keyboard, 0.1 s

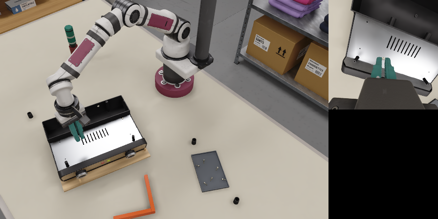R -273 843 599, 2 100 -1, 74 -1 67, 6. Camera 970, 1 76 65, 100 -1 0

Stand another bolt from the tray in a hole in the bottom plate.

> a21 f4 w5 i2 e2 j1 x6
